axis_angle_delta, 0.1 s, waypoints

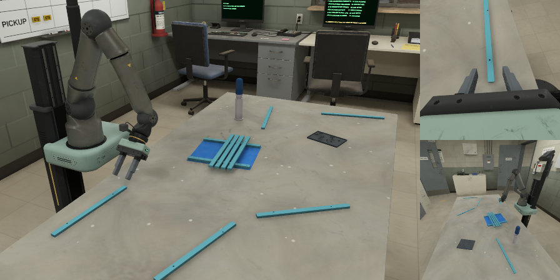R 354 -163 61, -7 -71 -71, -100 10 0, 50. Base. Camera 1144 -1056 725, -40 81 -42, 90 44 -2

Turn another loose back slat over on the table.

position: 0.1 0.1 -2.1; rotation: 0.92 0.06 0.38 0.5
base: 0.0 -0.1 0.0
